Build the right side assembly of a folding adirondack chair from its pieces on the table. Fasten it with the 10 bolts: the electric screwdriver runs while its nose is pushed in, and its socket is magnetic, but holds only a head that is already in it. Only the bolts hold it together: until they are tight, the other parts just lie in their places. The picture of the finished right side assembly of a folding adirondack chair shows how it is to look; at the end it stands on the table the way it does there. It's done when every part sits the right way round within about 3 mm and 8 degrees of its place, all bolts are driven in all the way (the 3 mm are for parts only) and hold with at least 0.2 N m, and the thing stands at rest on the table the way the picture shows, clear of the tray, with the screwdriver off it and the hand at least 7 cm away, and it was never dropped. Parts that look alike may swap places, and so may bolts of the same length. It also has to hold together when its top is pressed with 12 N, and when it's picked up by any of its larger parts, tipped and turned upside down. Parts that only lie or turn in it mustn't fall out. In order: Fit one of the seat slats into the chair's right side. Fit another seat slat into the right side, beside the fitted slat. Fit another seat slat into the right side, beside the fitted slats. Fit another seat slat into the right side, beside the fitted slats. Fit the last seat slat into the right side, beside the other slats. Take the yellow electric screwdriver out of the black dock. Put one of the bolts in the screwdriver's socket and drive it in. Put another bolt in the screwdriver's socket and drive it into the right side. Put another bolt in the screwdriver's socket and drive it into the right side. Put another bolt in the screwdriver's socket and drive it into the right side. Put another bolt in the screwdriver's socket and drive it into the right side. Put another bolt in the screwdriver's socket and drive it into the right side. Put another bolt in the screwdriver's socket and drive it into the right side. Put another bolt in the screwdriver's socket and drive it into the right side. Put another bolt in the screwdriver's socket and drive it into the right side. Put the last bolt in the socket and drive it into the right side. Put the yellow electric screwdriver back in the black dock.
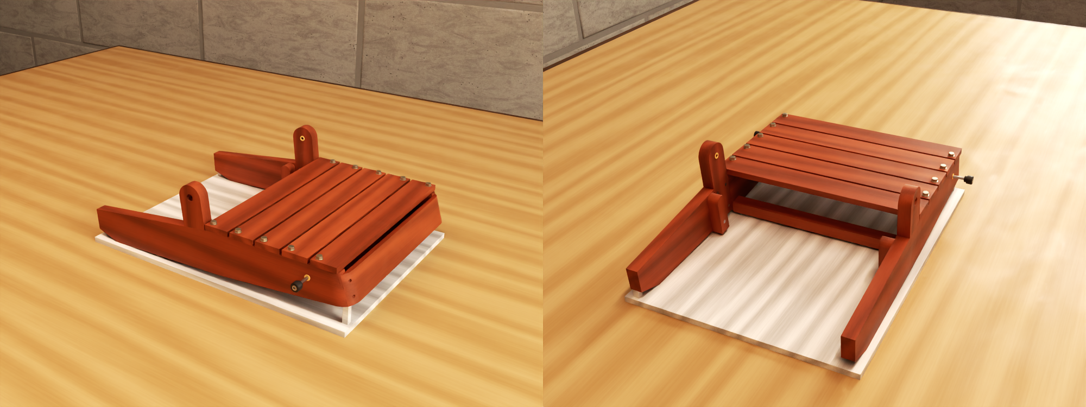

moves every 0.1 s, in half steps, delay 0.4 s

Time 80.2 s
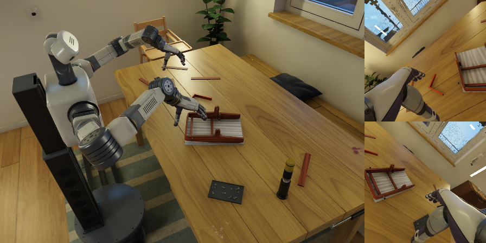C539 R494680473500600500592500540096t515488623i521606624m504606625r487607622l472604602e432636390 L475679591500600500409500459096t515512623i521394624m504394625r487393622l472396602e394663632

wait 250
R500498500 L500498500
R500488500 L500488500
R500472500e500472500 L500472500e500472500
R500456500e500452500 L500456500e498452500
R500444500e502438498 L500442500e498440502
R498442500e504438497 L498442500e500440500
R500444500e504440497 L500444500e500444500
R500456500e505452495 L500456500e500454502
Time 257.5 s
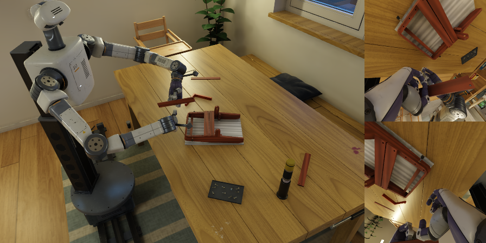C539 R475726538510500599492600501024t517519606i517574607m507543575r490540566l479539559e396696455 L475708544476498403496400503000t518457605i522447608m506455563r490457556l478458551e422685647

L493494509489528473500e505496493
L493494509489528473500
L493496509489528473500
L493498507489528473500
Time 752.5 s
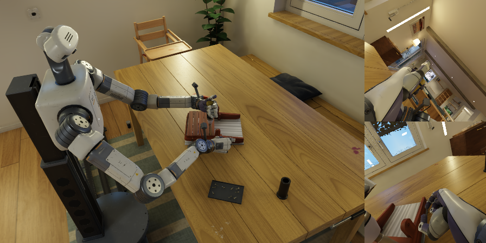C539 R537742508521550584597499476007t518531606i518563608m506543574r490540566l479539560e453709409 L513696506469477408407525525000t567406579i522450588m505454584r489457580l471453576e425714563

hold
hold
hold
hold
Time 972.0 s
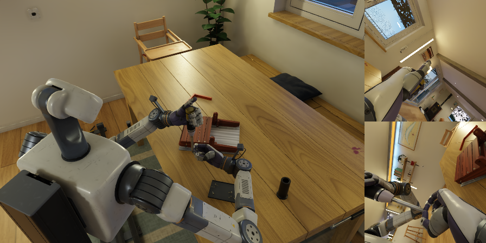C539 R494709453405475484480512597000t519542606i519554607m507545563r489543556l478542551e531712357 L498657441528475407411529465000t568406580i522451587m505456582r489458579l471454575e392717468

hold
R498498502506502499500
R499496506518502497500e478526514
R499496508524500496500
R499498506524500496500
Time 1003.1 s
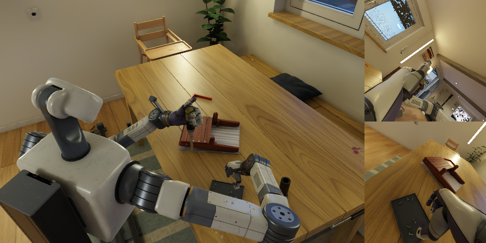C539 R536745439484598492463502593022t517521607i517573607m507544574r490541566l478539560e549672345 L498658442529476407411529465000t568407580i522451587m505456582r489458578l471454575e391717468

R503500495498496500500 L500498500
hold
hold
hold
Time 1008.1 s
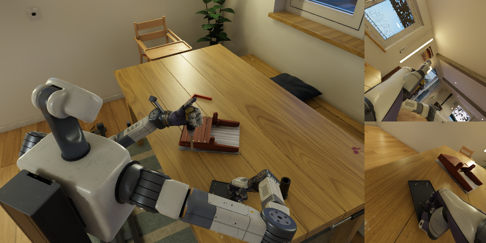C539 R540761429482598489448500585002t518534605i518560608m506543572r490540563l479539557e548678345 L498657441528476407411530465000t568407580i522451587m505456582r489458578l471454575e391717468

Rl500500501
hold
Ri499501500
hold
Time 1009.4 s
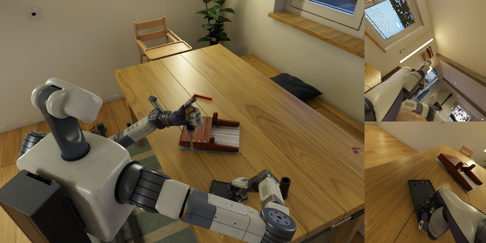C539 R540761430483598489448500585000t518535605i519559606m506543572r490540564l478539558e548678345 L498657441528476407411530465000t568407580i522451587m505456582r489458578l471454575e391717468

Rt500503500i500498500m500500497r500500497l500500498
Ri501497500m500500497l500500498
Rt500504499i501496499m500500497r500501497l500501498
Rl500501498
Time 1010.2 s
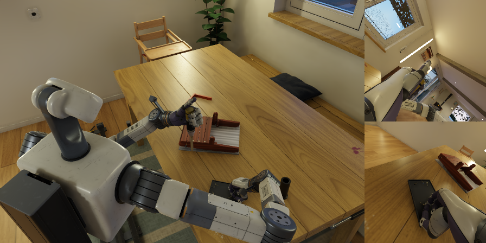C539 R540761429482598489447500585000t519540605i520554606m506543565r490541558l479540552e548678345 L498657441528476407411530465000t568407580i522451587m505456582r489458578l471454575e391717468

Rt500502499i500498499
Rt500503499i500497499
Rm500500499r500500499
Rt500504498i501496498m500501498l500500499
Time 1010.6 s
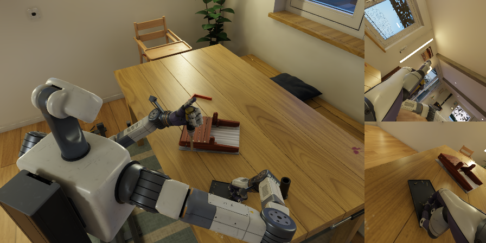C539 R540761430482598489448500585000t518540605i519554607m506544566r490541559l478541553e548678345 L498657441528476407411530465000t568407580i522451587m505456582r489458578l471454575e391717468

Rt500505498r500501498l500501498
Ri501496498m500501498r500501498
Rm500500498r500501498
hold
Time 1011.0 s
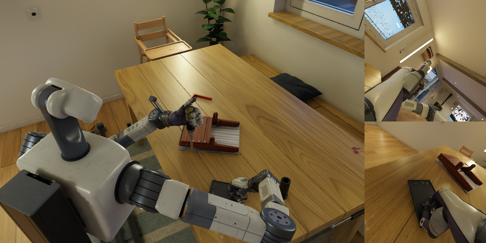C539 R540761430482598489448500585000t518540605i519554607m506544566r490542559l478541554e548678345 L498657441528476407411530465000t568407580i522451587m505456582r489458578l471454575e391717468

Rl500500499
hold
R498500498
R498496498
R498492500
R500482500
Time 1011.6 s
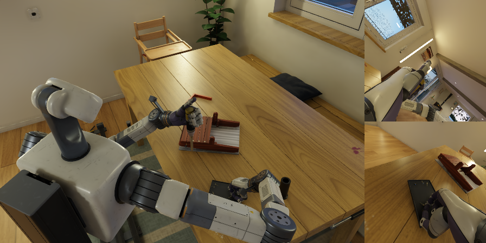C539 R540761430482598489448500585000t518541605i519554607m506545563r490543556l478542551e548678345 L498657441528476407411530465000t568407580i522451587m505456582r489458578l471454575e391717468

R500472500
R500466500
R500464500
R500472500
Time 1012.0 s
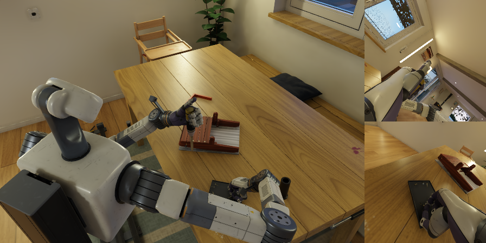C539 R539760430482598489447500585000t518541605i519554607m506545563r490543556l478542551e548678345 L498657441528476407411529465000t568407580i522451587m505456582r489458578l471454575e391717468

R500480500
R500490500
hold
hold
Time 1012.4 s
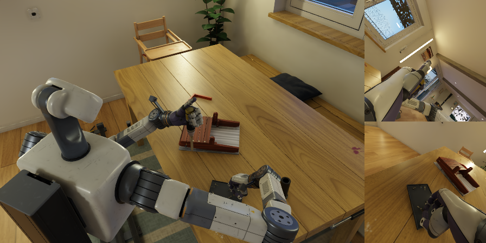C539 R539754429482598489447500585000t518541605i519554607m506545563r490543556l478542551e548675343 L498657441528476407411530465000t568407580i522451587m505456582r489458578l471454575e391717468

hold
hold
hold
hold
hold
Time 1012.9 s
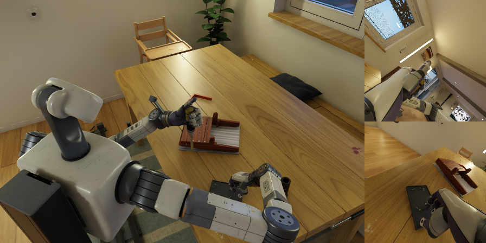C539 R539752430482598489447500585000t518541605i519554607m506545563r490543556l478542551e548673343 L498657441528476407411530465000t568407580i522451587m505456582r489458578l471454575e391717468

hold
hold
Rt501505497
hold
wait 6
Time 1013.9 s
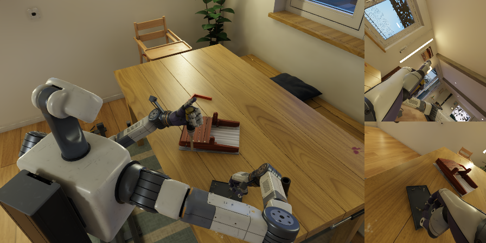C539 R539752430482598489447500585000t518541605i519554607m506545563r490543556l478542551e548674343 L498657441528476407411530465000t568407580i522451587m505456582r489458578l471454575e391717468

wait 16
R498498502500502500500t502508496i501493496
R495492505498506502500t502512493i502489493
R487482508497510507500l501500500
R476472512494516511500t502513492i502488492
R467462518491522516500
R459454523489528520500
R456446528490530522500
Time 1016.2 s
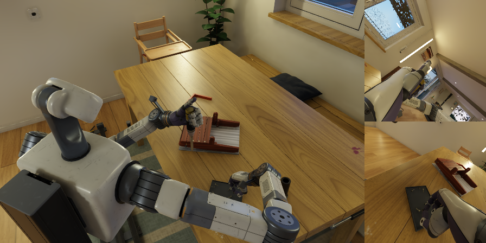C539 R539751430481598489450500586000t518541606i519554607m506545563r490543556l478542551e548673343 L498657441528476407411530465000t568407580i522451587m505456582r489458578l471454575e391717468

R456442528488532524500
R456442526488532524500
R454444526488534524500
R452444528488534524500
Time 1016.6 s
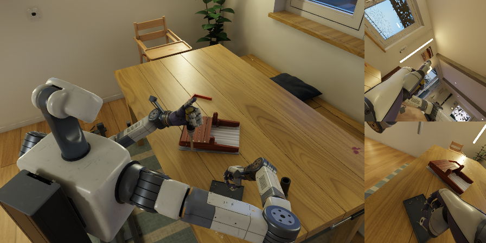C539 R531743434468594487464501593000t519542606i520554607m506545563r490543556l478542551e549672343 L498657441528476407411530465000t568407580i522451587m505456582r489458578l471454575e391717468

R452446530488532524500
R454446530488532524500
R453448532486532525500
R454450530488530522500
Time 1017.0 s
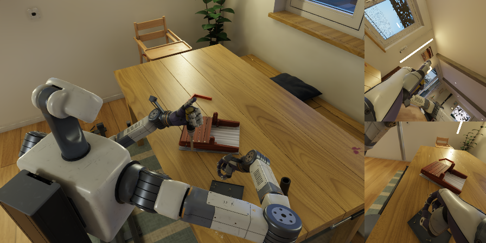C539 R522731439450586489486505599000t519542606i520554607m506545563r490543556l478542551e549670342 L498657441528476407411530465000t568407580i522451587m505456582r489458578l471454575e391717468

R459456523489528520500
R468464518492522515500
R477474510494516511500
R487484506497508507500
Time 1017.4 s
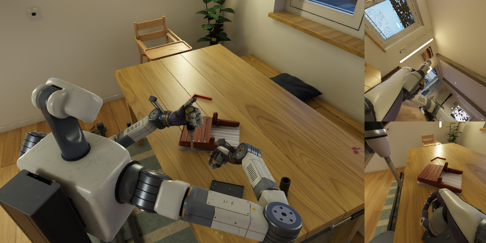C539 R512720446435576494506513599000t519542606i520554607m506545563r490543556l478542551e549669343 L498657441528476407411530465000t568407580i522451587m505456582r489458578l471454575e391717468

R494494503498504502500t502512492
hold
R500500500
hold
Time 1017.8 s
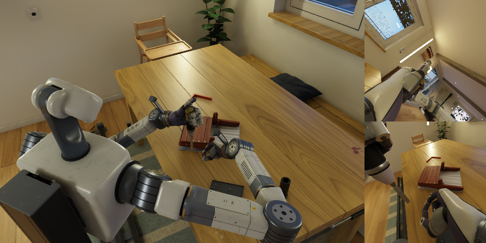C539 R506714449428569500518519596000t519542606i520554607m506545563r490543556l478542551e550669344 L498657441528476407411530465000t568407580i522451587m505456582r489458578l471454575e391717468

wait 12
R500500500498500502500
R498500502497498505500
R498502502493496509500
R497502505491494516500
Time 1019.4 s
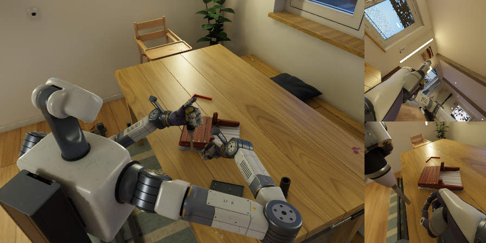C539 R505713450427569500519520596000t519542606i520554607m506545563r490543556l478542551e550669344 L498657441528476407411530465000t568407580i522451587m505456582r489458578l471454575e391717468

R495502505488492522500
R493504507484488527500e502524536
R493504507481486530500
R493504507481486532500
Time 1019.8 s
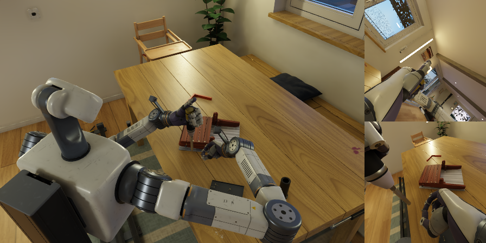C539 R505713450424565497516523596000t519542606i520554607m506545563r490543556l478542551e550670346 L498657441528476407411530465000t568407580i522451587m505456582r489458578l471454575e391717468

R493506507481486532500
R493506507481486532500
R491504508479486532500
R491504508479486532500
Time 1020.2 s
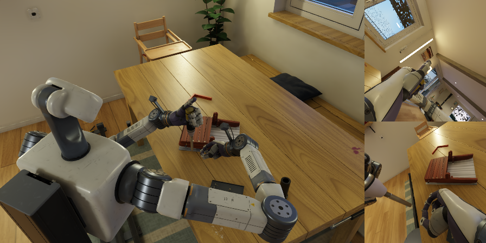C539 R504713451414549484503536593000t519542606i520554607m506545563r490543556l478542551e550675352 L498657441528476407411530465000t568407580i522451587m505456582r489458578l471454575e391716468

R491506508479486532500
R491506508481486532500t503512492
R491506506481486532500
R491506506481486532500
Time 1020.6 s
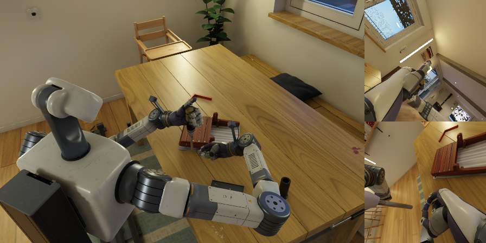C539 R502713452408526470485547587000t519542606i520554607m506545563r490543556l478542551e549682361 L498657441528476407411529465000t568407580i522451587m505456582r489458578l471454575e391717468

R491508508479486532500
R489508508479486532500i501488492
R487506504481488532500
R484502501484490527500
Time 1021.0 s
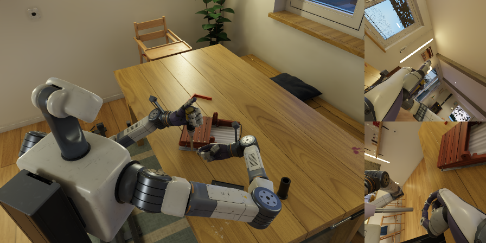C539 R500714452409501459466553578000t519542606i521554607m506545563r490543556l478542551e546689370 L498657441528476407411530465000t568407580i522451587m505456582r489458578l471454575e391717468

R481494495486490523500e491514518
R479486493491492516500i502488493
R481486493493496509500
R487492496
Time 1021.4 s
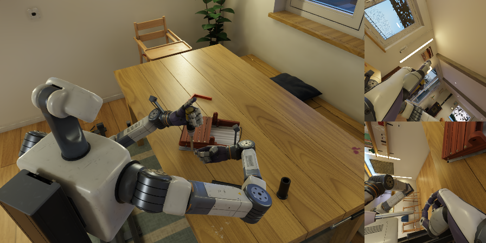C539 R498714453415475453448553567000t519541606i519554607m506545563r490543556l478542551e542695379 L498657441528476407411530465000t568407580i522451587m505456582r489458578l471454575e391717468

Rt501513492i502488492
R500498498
hold
hold
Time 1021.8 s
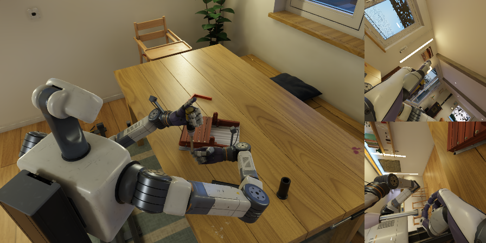C539 R495711452420464452440552561000t520541606i520553608m506545563r490543556l478542551e541698381 L498657441528476407411530465000t568407580i522451587m505456582r489458578l471454575e391717469

hold
hold
hold
hold
hold
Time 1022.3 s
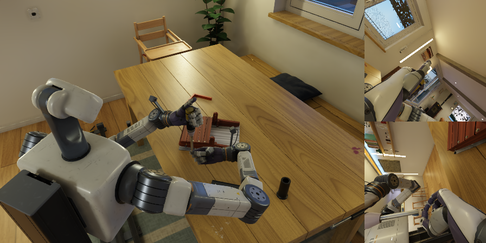C539 R494711452420464452440552561000t520541606i519553608m506545563r490543556l478542551e541697380 L498657441528476407411530465000t568407580i522451587m505456582r489458578l471454575e391717469

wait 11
R500496500
R500492500
R502490500
R502490498
R500492498500498502500
Rt500513491
R500494500
hold
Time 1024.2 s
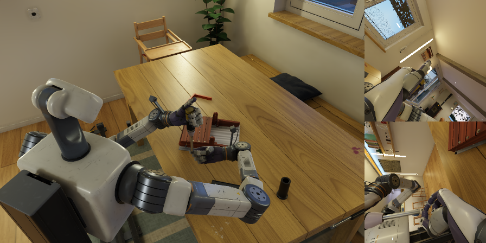C539 R495710452420464452440552561000t520541606i519553608m506545563r490543556l478542551e541697380 L498657441528476407411530465000t568407580i522451587m505456582r489458578l471454575e391717469

R500496500
hold
R500498500
hold
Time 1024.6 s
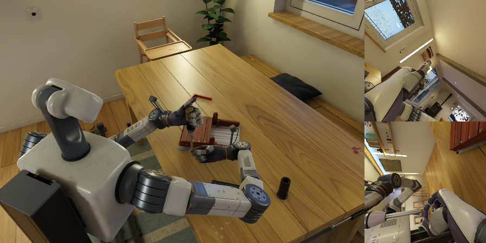C539 R495709452421463451439552560000t519541606i519554608m506545563r490543556l478542551e541697380 L498657441528476407411530465000t568407580i522451587m505456582r489458578l471454575e391717469

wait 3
R500500500511502502500
R498500500522502508500
R498500500528500511500
R498500500531500513500
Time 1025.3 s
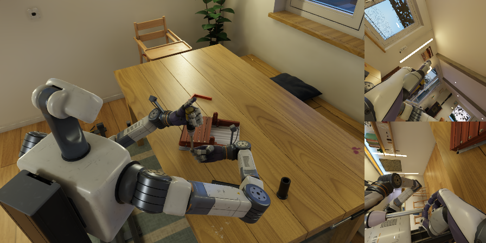C539 R495708452421463451439552560000t519541606i519554608m506545563r490543556l478542551e541697380 L498657441528476407411530466000t568407580i522451587m505456582r489458578l471454575e391717469

R500500502531500513500
R498498500531500513500
R500498502531500513500
R500498500530500511500
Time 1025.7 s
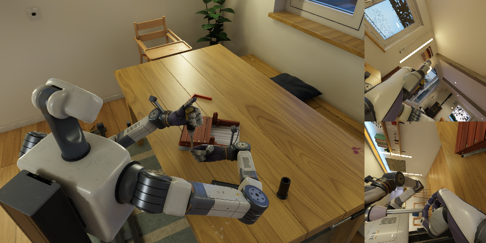C539 R495709452422466447437541566000t519541606i519554608m506545563r490543556l478542551e540699381 L498657441528476407411530466000t568407580i522451587m505456582r489458578l471454575e391717469

R500500500522500508500
hold
hold
R500498500
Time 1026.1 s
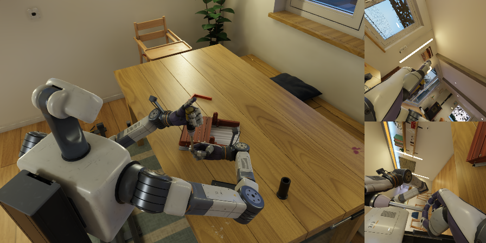C539 R495709452425471441435521573000t519541606i519554608m506545563r490543556l478542551e537703383 L498657441528476407411530465000t568407580i522451587m505456582r489458578l471454575e391717469

hold
hold
R500498500500504500500
R500498498500516500500
R499498496500530500500e502512443
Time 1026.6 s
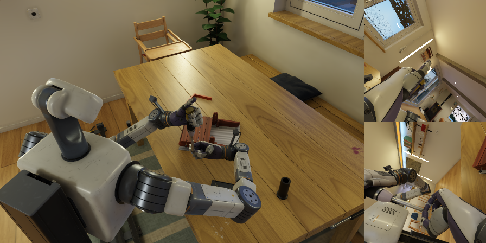C539 R495709452426474438434511574000t519541606i519554608m506545563r490543556l478542551e536704384 L498657441528476407411530465000t568407580i522451587m505456582r489458578l471454575e392717468

R499498496500538500500e498518427
R499498496500538500500e494520426
R500498498500526500500
hold
hold
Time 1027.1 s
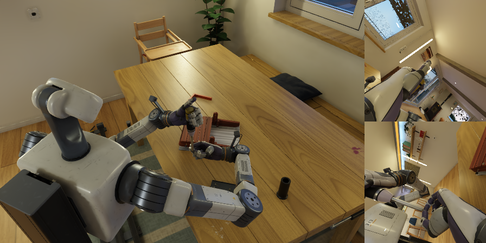C539 R494709452420474446442511580000t519541606i519554608m506545563r490543556l478542551e536705379 L498657441528476407411530465000t568407580i522451587m505456582r489458578l471454575e391717468

hold
hold
hold
R500498498500506498500
